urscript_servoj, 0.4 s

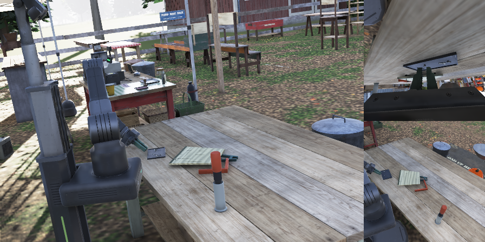R joints -103 70 82 -44 68 -25, 142 490 38, 72 -26 -64, 34 94 0, 9. Torso joints 491. Base. Camera 412 -1543 740, -3 96 -27, 99 -1 -11
servoj([-1.7946, 1.2243, 1.4366, -0.7725, 1.1846, -0.4306])
rq_move(234)
set_torso([0.491])
set_base([0.000, 0.000, 0.0000])

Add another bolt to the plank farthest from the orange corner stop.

servoj([-1.7853, 1.2266, 1.4335, -0.7660, 1.1855, -0.4282])
rq_move(233)
set_base([0.000, 0.000, 0.0001])
